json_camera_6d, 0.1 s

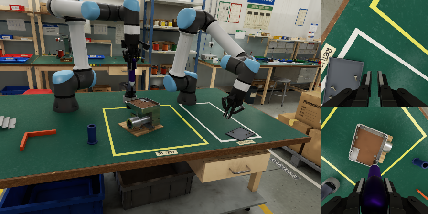R -144 -215 1102, -4 93 36, -45 30 -84, 34. L 359 38 1149, -31 88 37, -75 -46 47, 11. Camera 544, 7 -93 -36
{"right": {"position": [-0.144, -0.215, 1.102], "rotation": [0.894, 0.191, -0.406, -0.447, 0.304, -0.841], "gripper": 0.034}, "left": {"position": [0.359, 0.038, 1.149], "rotation": [-0.580, 0.135, -0.803, -0.755, -0.461, 0.467], "gripper": 0.011}}

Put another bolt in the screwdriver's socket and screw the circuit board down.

{"right": {"position": [-0.144, -0.216, 1.101], "rotation": [0.894, 0.191, -0.406, -0.447, 0.304, -0.841], "gripper": 0.024}, "left": {"position": [0.399, 0.055, 1.156], "rotation": [-0.439, 0.248, -0.864, -0.874, -0.342, 0.346], "gripper": 0.011}}
